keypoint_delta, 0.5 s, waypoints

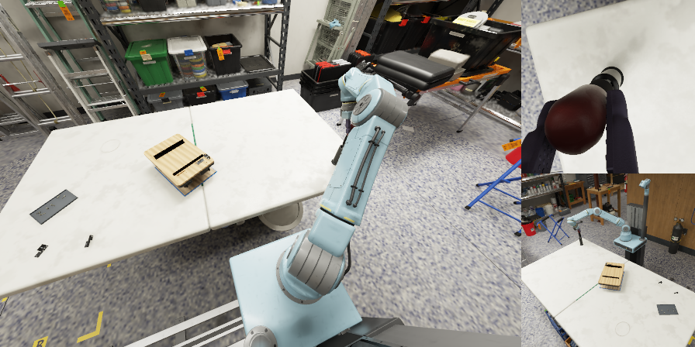R 394 485 631, 15 88 -46, -95 0 -32, 34. Base. Camera 704, 0 78 62, 100 0 0

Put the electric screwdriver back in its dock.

R499507500493500498509500503
